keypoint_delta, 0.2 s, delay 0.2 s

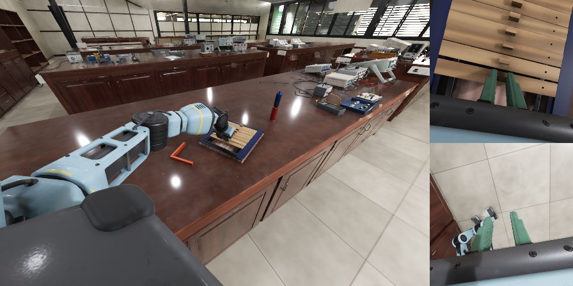R 455 379 -218, 0 100 -1, 53 0 -85, 31. L 67 491 656, 26 88 39, 83 0 -56, 17. Base. Head 38 39. Camera 535, 0 62 78, 100 0 0

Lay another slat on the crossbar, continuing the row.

L501500503487500509513501491 E499500
